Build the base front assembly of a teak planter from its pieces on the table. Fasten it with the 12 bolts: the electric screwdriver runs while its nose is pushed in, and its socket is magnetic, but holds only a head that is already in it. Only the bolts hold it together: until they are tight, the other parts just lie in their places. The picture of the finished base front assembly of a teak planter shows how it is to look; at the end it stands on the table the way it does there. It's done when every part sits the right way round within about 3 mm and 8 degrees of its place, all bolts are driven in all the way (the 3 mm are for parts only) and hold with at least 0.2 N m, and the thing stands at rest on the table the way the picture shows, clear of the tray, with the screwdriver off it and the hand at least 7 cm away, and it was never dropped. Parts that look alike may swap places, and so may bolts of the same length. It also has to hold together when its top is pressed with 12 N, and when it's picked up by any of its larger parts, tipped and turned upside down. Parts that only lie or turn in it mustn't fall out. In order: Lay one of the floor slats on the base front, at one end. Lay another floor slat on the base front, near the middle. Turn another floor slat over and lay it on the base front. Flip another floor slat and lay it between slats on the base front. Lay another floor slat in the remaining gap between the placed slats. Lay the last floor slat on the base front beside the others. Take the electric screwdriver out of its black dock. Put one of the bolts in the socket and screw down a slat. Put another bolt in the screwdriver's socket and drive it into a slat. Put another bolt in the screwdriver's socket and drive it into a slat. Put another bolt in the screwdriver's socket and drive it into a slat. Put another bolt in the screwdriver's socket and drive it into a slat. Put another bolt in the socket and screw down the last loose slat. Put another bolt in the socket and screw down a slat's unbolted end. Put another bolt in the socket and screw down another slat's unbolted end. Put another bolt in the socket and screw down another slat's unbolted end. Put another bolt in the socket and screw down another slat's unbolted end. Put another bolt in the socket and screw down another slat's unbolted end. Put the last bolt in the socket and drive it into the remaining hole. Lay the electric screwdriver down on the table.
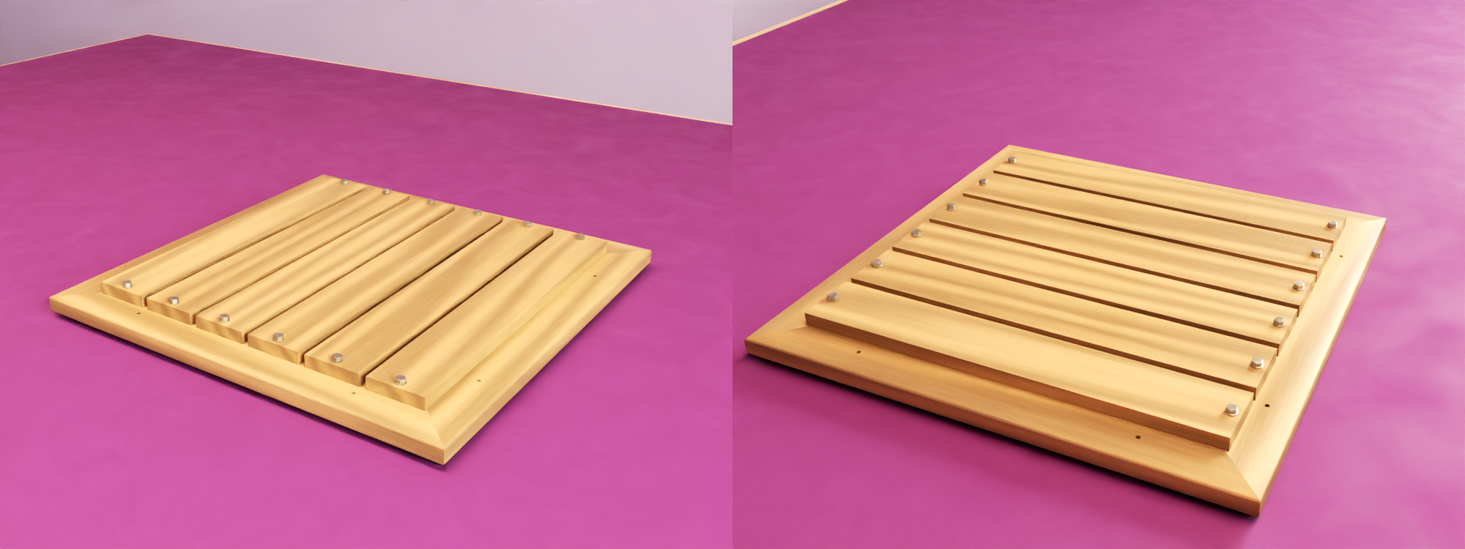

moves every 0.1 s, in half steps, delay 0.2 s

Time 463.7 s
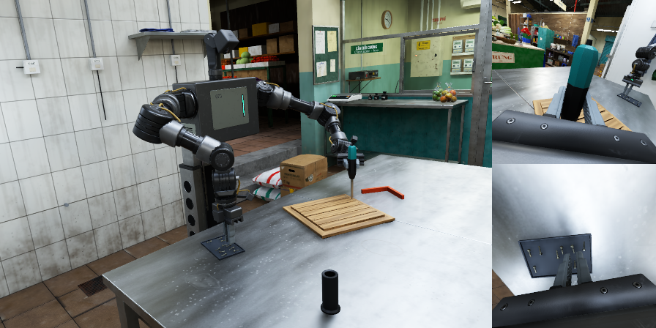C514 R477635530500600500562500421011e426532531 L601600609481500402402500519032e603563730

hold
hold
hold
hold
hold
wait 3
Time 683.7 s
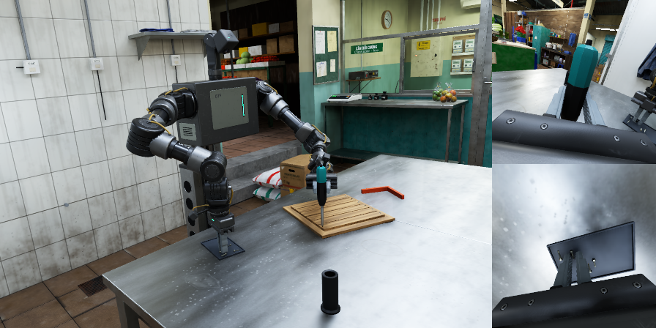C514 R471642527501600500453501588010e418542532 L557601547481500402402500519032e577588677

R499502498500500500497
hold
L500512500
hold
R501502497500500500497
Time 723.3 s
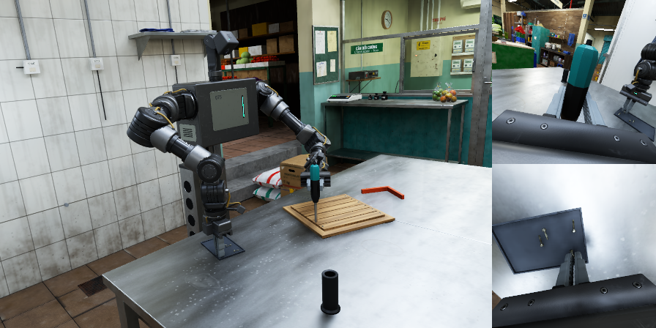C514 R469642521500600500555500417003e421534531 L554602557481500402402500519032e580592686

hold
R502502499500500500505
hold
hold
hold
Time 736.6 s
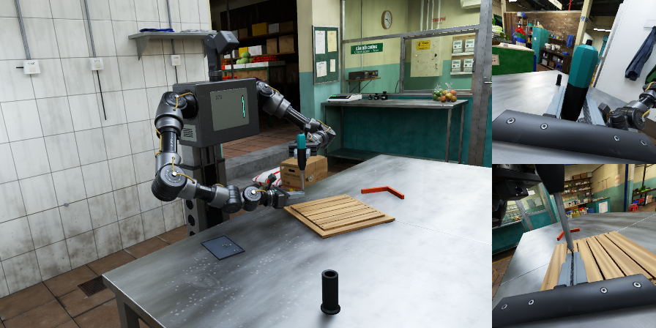C514 R548619590594510532533500405002e427586550 L546580585481501402402500519032e591586709

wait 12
L500500500
L500506500
L500510500
L500512500
L500514500
R501492502 L498514501
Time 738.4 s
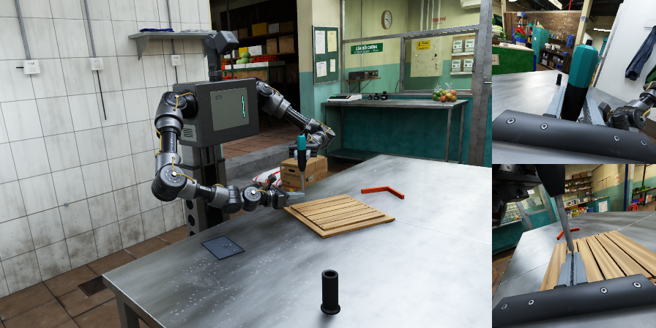C514 R548620590594511532532500405002e427586550 L546581585481501402402499519032e590587709

L498512501
hold
L498504501
L500500500
L500498500
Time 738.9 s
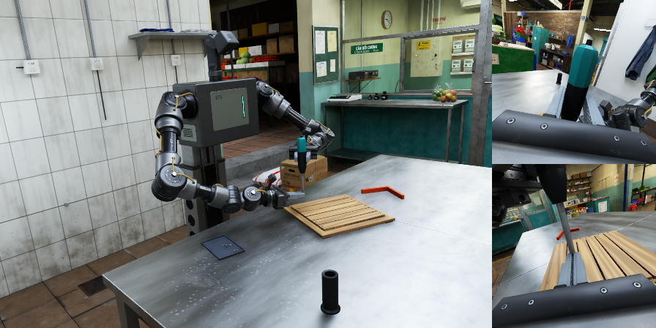C514 R548619590594511532532500405002e427586550 L546583585481501402402500519032e590588709

L500496500
L498496501
hold
hold
hold
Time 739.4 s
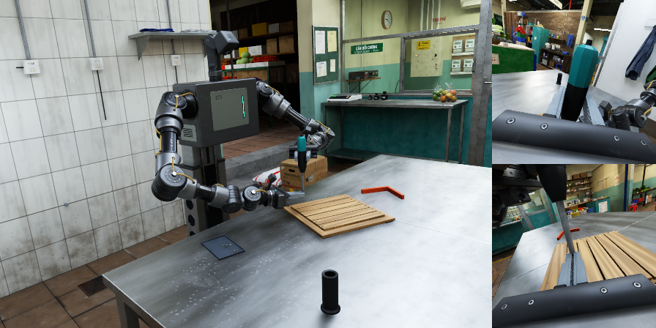C514 R548619590594510532533500405002e427586550 L547582585481501402402500519032e590587709

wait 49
R500498500500500500515
R500498500500500500508
hold
hold
R496500499
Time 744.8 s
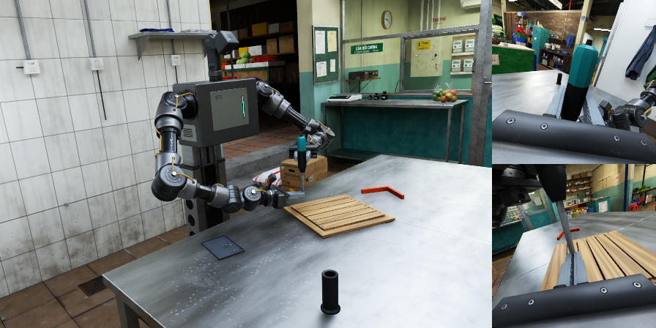C514 R548619590594511532533500405010e427586549 L546582585481501402402500519032e590587709

R484498495 L501496502
R467496489502500499500 L500494500
R454498485508500506500 L500488500
R449500484515500514500 L498488501
R463504488525498526500 L500488500
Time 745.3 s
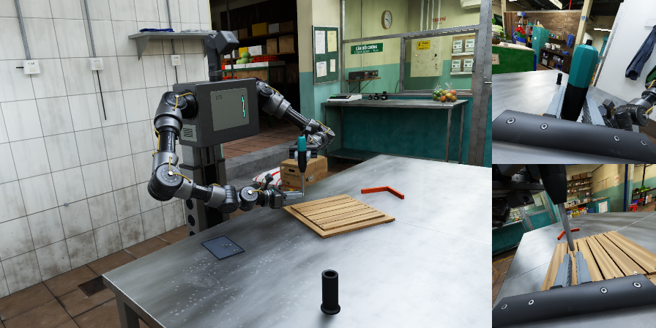C514 R542618588594511533532502405010e422584548 L547581585481501402402500519032e590587709

R482510495534498536500e495464476 L500490500
R491512497541500544500 L502492499
R491512497543502545500 L501494497
R486510490542506548500 L501496496
R481510487540510548500 L498498494
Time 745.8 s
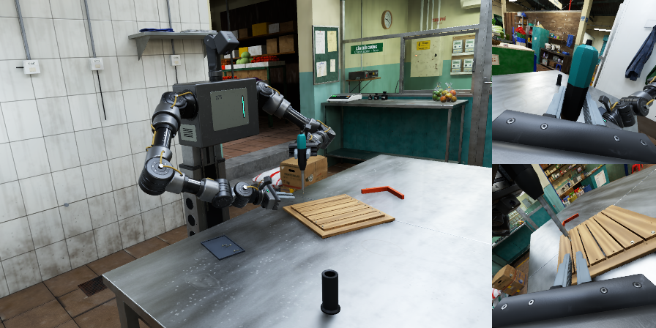C514 R537621586588529539526540412010e419576543 L547579585481501402402500519032e591586709

R478506482538514549500 L500500494
R477506480536516550500 L500502492
R476506476534520550500 L501504491
R475506472532522549500e511458482 L501506489
R471506467530526549500 L503506489
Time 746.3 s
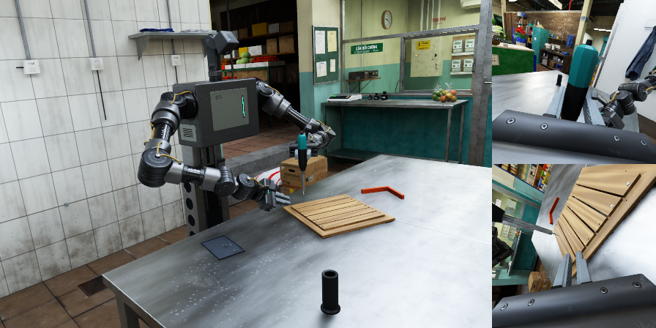C514 R531623582575550542491572431010e420567538 L547580583481501402402500519032e590586707

R468506464527530548500 L502506487
R465504461525534549500 L502508485
R464504459523536547500 L501510483
R463504455521538548500 L502512480
R461504455519540547500 L504514480
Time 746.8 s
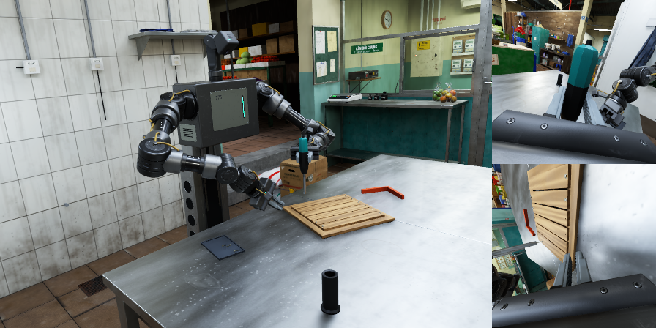C514 R523625572561570538444572458010e421558535 L547582579481501402402500519032e589587704

R461502454515544543500 L504514478
R459502450513546542500 L504514478
R457504448512548540500 L502512479
R457504448510548539500 L502512480e497500482
R456502447507550537500 L504514480
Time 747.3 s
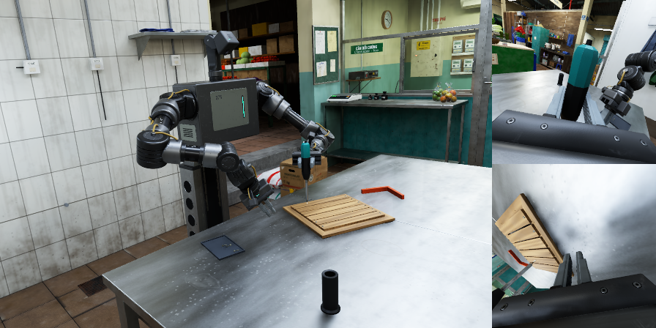C514 R514625561546584530414550493010e422552533 L548586574481501402402500519032e588589700

R456502445505552536500e509472495 L502514480
R454502445502554535500 L501512483
R452502446502556533500 L502512487
R450502446499556532500 L503514489
R450502446497556530500 L501512491
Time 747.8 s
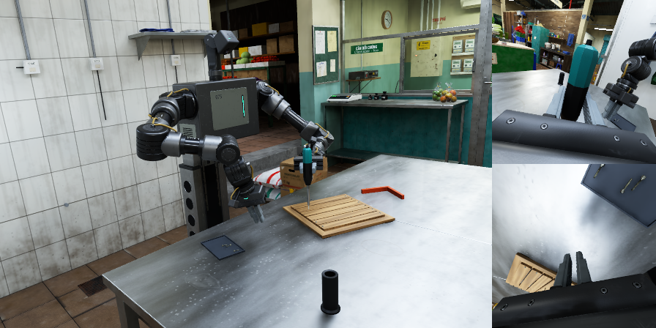C514 R501626546527595517411518541010e423545532 L549590568481501402402500519032e585589696

R450502446494558527500 L502512493
R451500448493556525500e509468495 L501510497
R452500454493552523500e513456494 L500510500
R458502459494546521500e517456495 L499510503
R467514468495538516500e516474499 L501508502e496504501
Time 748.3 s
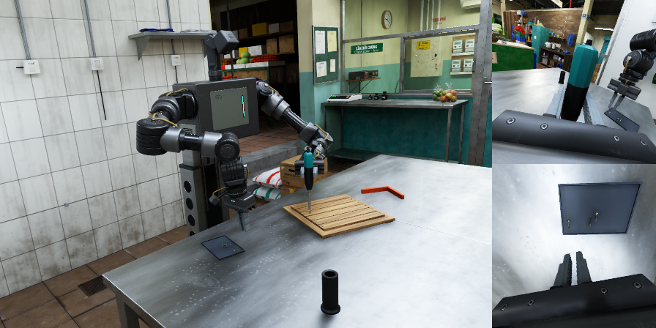C514 R488627532509600504439502579010e425539531 L550594567481501402402500519032e584591695

R476526478495526510500 L500506500
R486536488497514505500 L500504500
R492540496 L496510501
R500524500
hold
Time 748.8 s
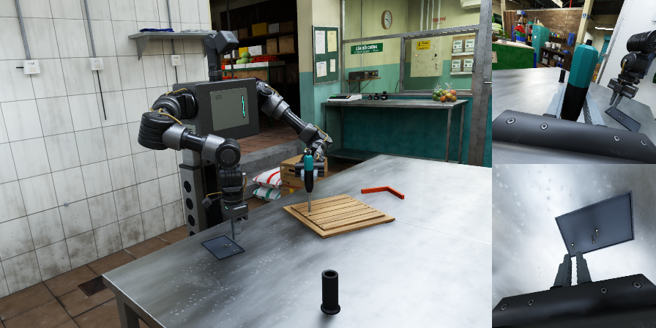C514 R482634527501600500457500590010e428539531 L550596567481501402402500519032e583592695

L501498502
hold
hold
hold
hold
hold
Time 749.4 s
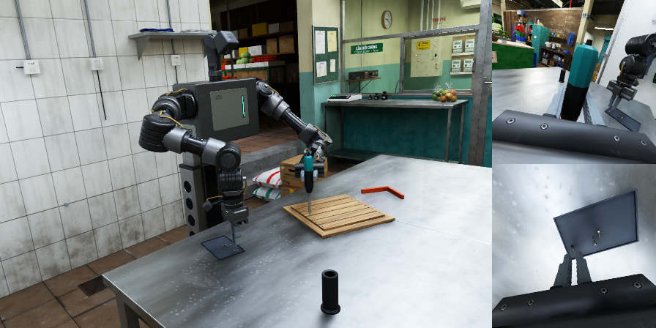C514 R483635527501600500457500590010e428540531 L550596567481501402402500519032e583592695

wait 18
L499500503
L499502504
L501504504
L501504502
L500504500
L498504501
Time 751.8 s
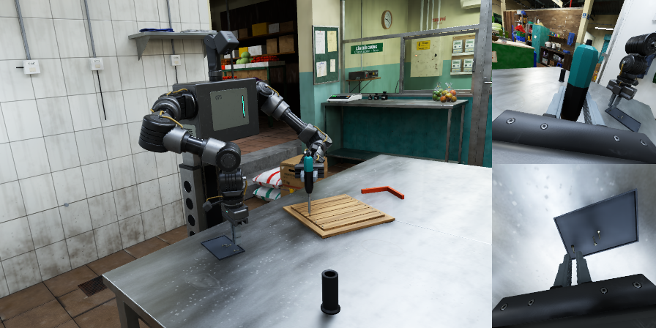C514 R483635527501600500457500590010e428540531 L550597567481501402402500519032e583592695

L500504500
hold
L500504500
hold
hold
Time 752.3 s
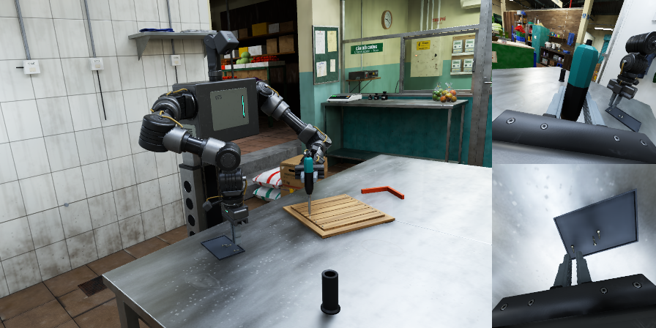C514 R483635527501600500457500590010e428540531 L550598567481501402402500519032e583592695

hold
hold
hold
hold
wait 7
L498502494
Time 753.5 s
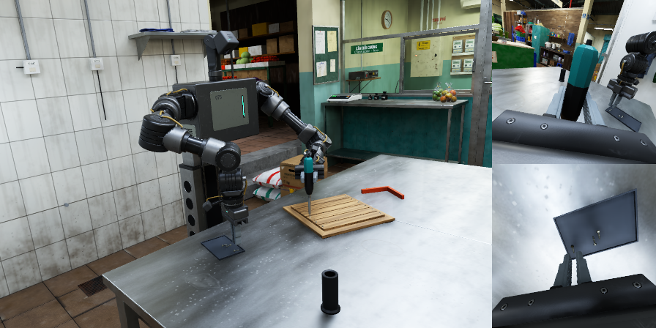C514 R483635527501600500457500590010e428540531 L550598567481501402402500519032e583592695

L499500490
hold
L501496497
L501496504
L499496504
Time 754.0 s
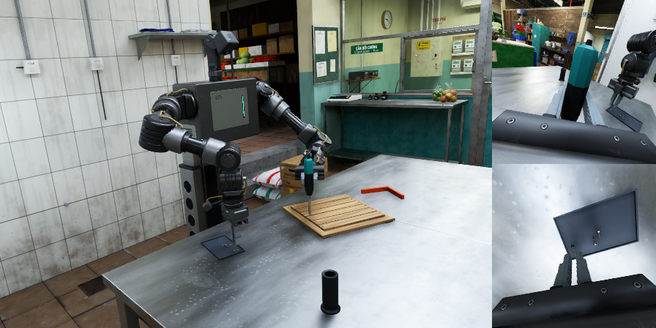C514 R483635527501600500457500590010e428540531 L550599566481502402402500519032e583592694

L497500503
L496500501
L496502499
L496500499
L497502497
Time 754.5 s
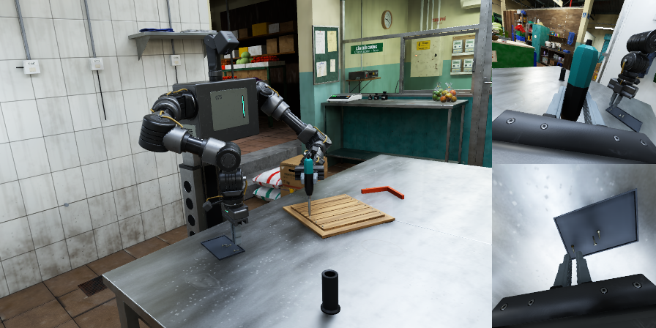C514 R483635527501600500457500590010e428539531 L550599567481501402402500519032e582593695

L499500496498500501500
L499500498
L500498500
hold
L500498500
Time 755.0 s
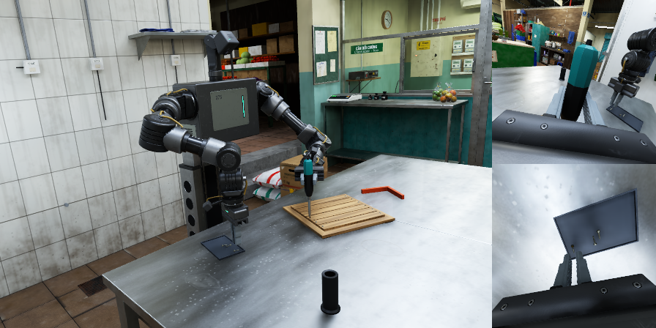C514 R483635527501600500457500590010e428540531 L549600566481502402402501519032e582593694

hold
L500498500
Le489514504
hold
hold
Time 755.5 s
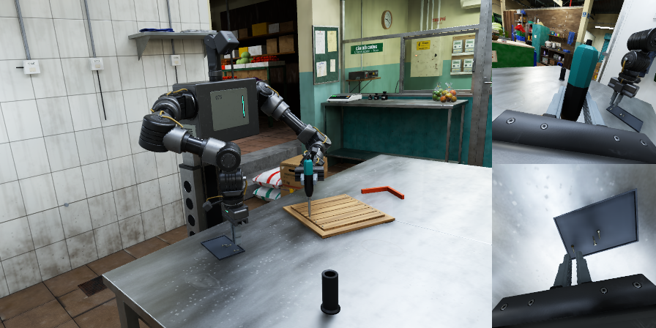C514 R483635527501600500457500590010e428540531 L549600566481501402402500519032e582594695

hold
hold
hold
hold
hold
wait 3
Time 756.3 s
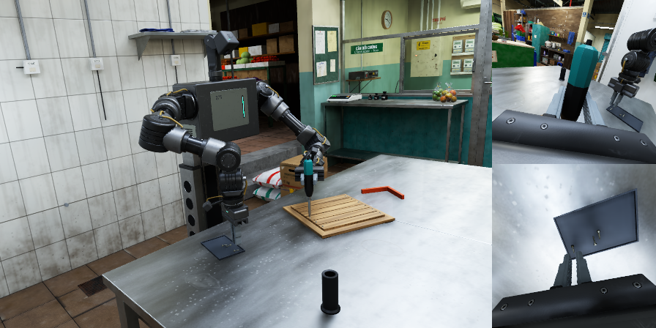C514 R483635527501600500457500590010e428540531 L549600566481501402402500519032e581594695

hold
hold
hold
hold
hold
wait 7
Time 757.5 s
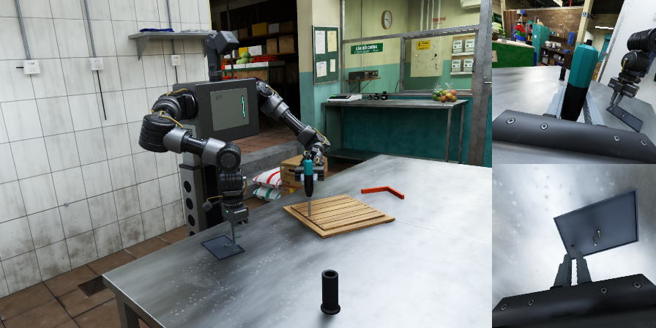C514 R483635527501600500457500590010e428540531 L549600566481501402402500519032e581594695

hold
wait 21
L500504500
L500510500
L498514501
L498516501
